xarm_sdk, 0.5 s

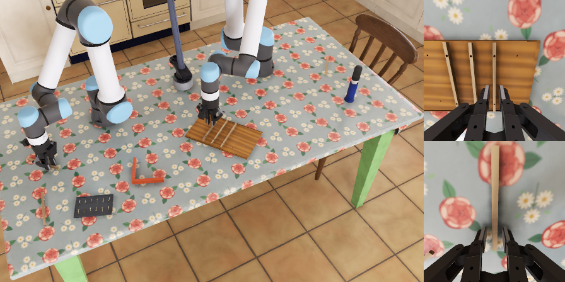R 264 -724 786, 0 -1 -100, -69 73 -1, 28. L 367 -13 827, 0 0 -100, -78 -62 0, 16. Camera 1603 -565 2151, -62 28 -73, 42 91 -1
right.set_servo_cartesian([264.0, -723.8, 785.8, -179.6, -0.1, -136.5])
right.set_gripper_position(279)
left.set_servo_cartesian([367.3, -13.1, 827.3, -179.9, -0.3, -51.7])
left.set_gripper_position(159)

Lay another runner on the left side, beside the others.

right.set_servo_cartesian([264.0, -723.8, 786.0, -179.6, -0.1, -136.5])
right.set_gripper_position(0)
left.set_servo_cartesian([367.3, -13.0, 827.1, -180.0, -0.1, -51.7])
